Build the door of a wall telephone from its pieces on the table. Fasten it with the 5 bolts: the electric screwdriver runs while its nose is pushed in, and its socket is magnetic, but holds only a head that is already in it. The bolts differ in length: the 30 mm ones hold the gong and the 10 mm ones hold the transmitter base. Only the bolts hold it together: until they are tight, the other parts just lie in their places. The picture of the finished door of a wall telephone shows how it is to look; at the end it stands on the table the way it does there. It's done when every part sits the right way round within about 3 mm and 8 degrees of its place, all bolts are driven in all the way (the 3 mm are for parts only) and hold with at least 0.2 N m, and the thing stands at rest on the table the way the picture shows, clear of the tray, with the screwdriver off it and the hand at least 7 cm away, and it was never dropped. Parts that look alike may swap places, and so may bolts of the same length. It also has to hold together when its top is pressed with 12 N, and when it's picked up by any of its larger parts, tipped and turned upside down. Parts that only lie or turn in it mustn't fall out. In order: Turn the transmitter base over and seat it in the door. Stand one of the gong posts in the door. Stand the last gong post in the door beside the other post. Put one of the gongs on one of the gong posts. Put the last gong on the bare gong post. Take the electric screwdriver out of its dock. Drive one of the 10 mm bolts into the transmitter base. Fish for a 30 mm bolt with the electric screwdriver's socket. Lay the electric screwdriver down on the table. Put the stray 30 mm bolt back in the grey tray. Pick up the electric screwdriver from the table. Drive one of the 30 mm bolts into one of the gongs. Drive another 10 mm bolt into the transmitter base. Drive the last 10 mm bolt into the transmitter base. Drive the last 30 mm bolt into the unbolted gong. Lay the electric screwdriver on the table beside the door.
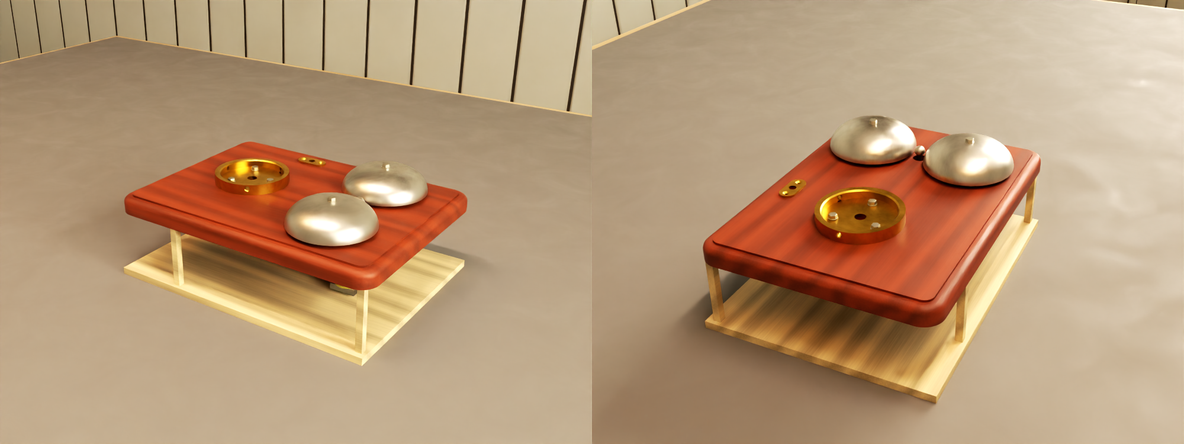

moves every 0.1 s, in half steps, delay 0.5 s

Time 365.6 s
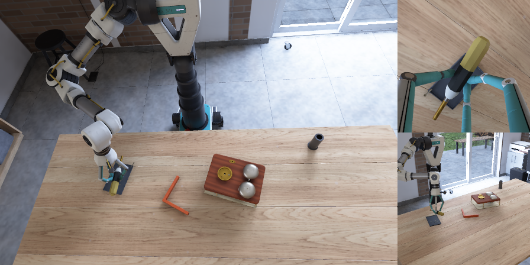C560 R384740335488597481401487494018t500476698i503510695m496510695e339672422

R520492557496428489500
R520494557494428489500i479478486
R520496557493428490500
R520496557490428489500
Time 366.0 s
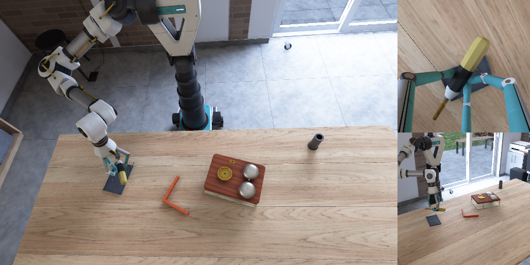C560 R388739344501598481411492455018t500476698i503510695m496510695e332666429

R522498558488428488500
R519500559485430489500
R520500557483430488500i479478487
R520502557481430489500
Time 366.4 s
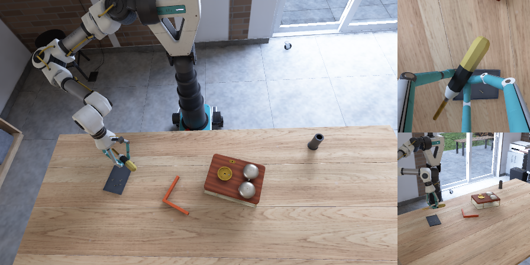C560 R391739353514597482436495423018t500475698i503510695m496510695e326661437

R521504556479430488500
R521506556477432487500
R519508555475434487500
R519510555474434486500
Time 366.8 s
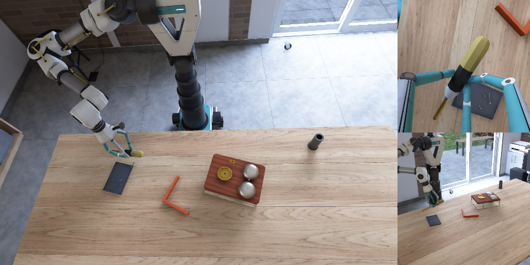C560 R395739362527595483471491405018t500475698i503510695m496510695e322656445

R519512555469434486500
R519516555467434485500
R520518553465436486500
R519522550465438486500
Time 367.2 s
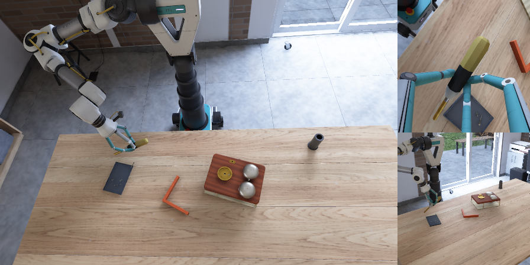C560 R399740371539591485508480402018t500475698i503510695m496510695e319651452

R517526545465442486500
R514526542466448487500
R513524534471454487500
R510518527476464491500
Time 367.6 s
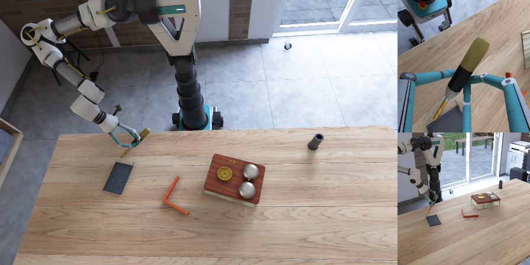C560 R403742379551585487540463416018t500475698i503510695m496510695e317647457

R509512519483474494500
R507506514490484498500
R505502509
R502500505498496499500
